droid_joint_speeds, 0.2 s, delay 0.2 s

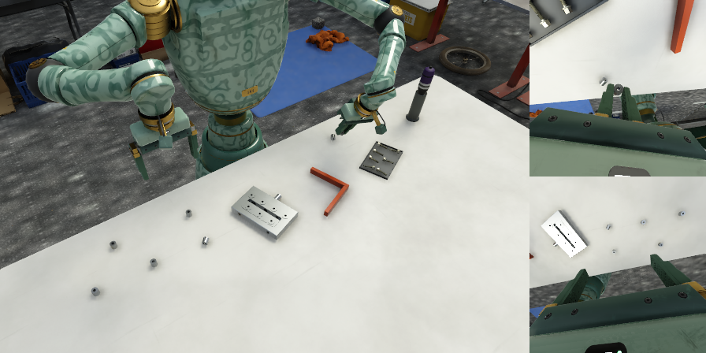R joints 77 71 -58 111 137 -132 87, 424 -379 289, 0 0 -100, 0 -100 0, 110. L joints 71 43 -84 95 126 -105 72, 397 193 93, -39 -14 -91, -17 -96 22, 15. Torso joints 335. Base. Camera 1048 -539 911, -56 37 -74, 55 83 0

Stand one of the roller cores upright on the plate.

[0.00, 0.00, 0.00, 0.00, 0.00, 0.00, 0.00, 0.00, -0.11, -0.30, 0.16, 0.15, -0.73, 0.44, -0.09, 1.00, 0.000, 0.000, 0.000, 0.00]
